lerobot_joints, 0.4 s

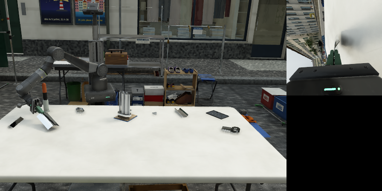R joints 58 73 49 73 82 -31, 557 -441 846, 79 53 -31, -26 -17 -95, 2. Torso joints 445. Base. Camera 2321 -213 1518, -92 25 -31, 26 97 2
{"j1.pos": 58.4, "j2.pos": 72.6, "j3.pos": 49.1, "j4.pos": 73.0, "j5.pos": 82.5, "j6.pos": -30.8, "grip.pos": 2, "t1.pos": 445.0, "forward.pos": 0.0, "left.pos": 0.0, "turn_left.pos": 0.0}

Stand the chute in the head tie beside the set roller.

{"j1.pos": 58.3, "j2.pos": 71.3, "j3.pos": 49.2, "j4.pos": 72.4, "j5.pos": 83.5, "j6.pos": -31.0, "grip.pos": 0, "t1.pos": 445.1, "forward.pos": 0.0, "left.pos": 0.1, "turn_left.pos": 0.0}
